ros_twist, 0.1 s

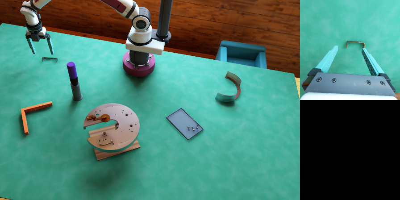R 85 -478 62, -3 2 -100, -17 99 3, 80. Camera 1067 175 1042, -63 -6 -77, -18 98 7

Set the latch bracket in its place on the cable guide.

twist: {linear: {x: 0.028, y: 0.016, z: -0.008}, angular: {x: -0.07, y: 0.75, z: 0.00}}
gripper: {position: 0.080}
